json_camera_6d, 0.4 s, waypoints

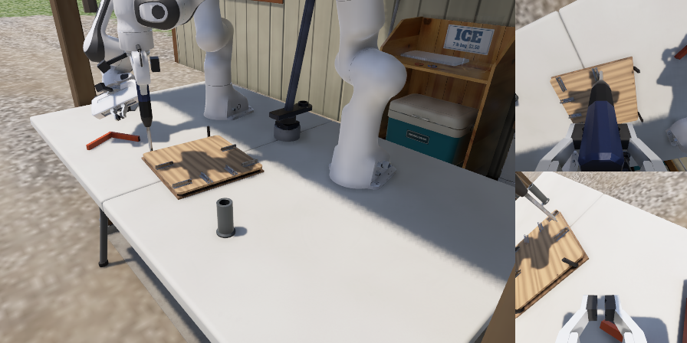R -480 -194 1335, 26 88 -39, -92 35 17, 8. L -325 -238 1082, -1 87 49, -33 -46 82, 33. Camera 587, 0 -88 -48
{"right": {"position": [-0.480, -0.194, 1.335], "rotation": [-0.291, -0.314, -0.904, -0.919, 0.353, 0.173], "gripper": 0.008}, "left": {"position": [-0.325, -0.238, 1.082], "rotation": [-0.942, 0.152, -0.298, -0.334, -0.464, 0.820], "gripper": 0.033}}

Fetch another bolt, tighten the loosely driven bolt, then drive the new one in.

{"right": {"position": [-0.506, -0.199, 1.396], "rotation": [-0.505, -0.114, -0.855, -0.830, 0.334, 0.446], "gripper": 0.018}, "left": {"position": [-0.312, -0.205, 1.091], "rotation": [-0.952, 0.146, -0.269, -0.306, -0.466, 0.830], "gripper": 0.000}}
